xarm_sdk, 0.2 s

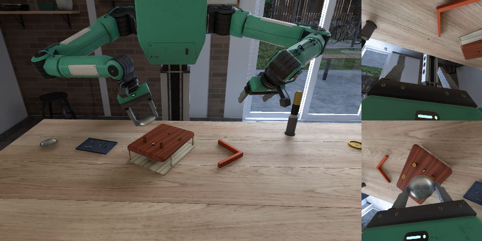R 508 -73 173, -4 34 -94, 22 -91 -34, 69. L 450 330 234, -65 -19 -74, 24 -97 4, 91. Base. Camera 1284 93 537, -90 -4 -43, -4 100 -1
right.set_servo_cartesian([508.3, -72.7, 173.4, -160.1, -2.3, 12.7])
right.set_gripper_position(535)
left.set_servo_cartesian([450.2, 329.8, 234.3, 177.2, 42.5, 12.0])
left.set_gripper_position(700)
base.move(0.0, 0.0, 0.0)

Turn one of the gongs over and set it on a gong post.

right.set_servo_cartesian([508.9, -75.6, 159.1, -167.3, -1.4, 13.7])
right.set_gripper_position(461)
left.set_servo_cartesian([446.0, 363.0, 223.7, 177.4, 39.0, 3.6])
base.move(0.0, 0.2, 0.0)
